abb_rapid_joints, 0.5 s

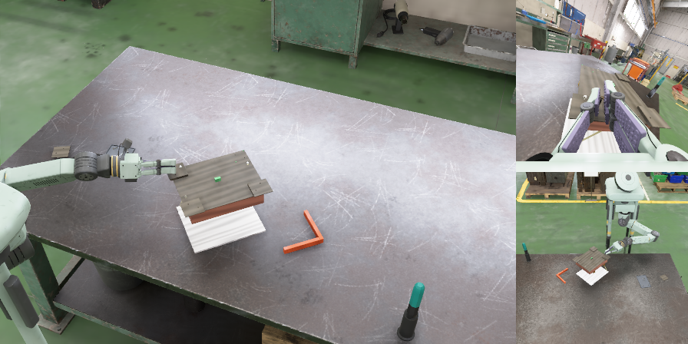R joints -67 76 86 134 120 22 -42, 703 -207 231, 53 -84 -13, -76 -54 36, 6. Torso joints 621. Base. Camera -396 -983 1448, 66 29 -69, 39 -92 -1
MoveAbsJ [-66.6,75.8,86.5,133.7,119.8,21.5,-42.4], vmax, fine, tool0;
g_MoveTo 6.0;
Set_torso [620.6];
Set_base [0.0,0.0,0.0];

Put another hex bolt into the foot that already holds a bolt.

MoveAbsJ [-66.7,75.8,87.2,133.6,119.9,21.0,-41.6], vmax, fine, tool0;
g_MoveTo 0.0;
Set_base [0.1,-0.1,0.0];
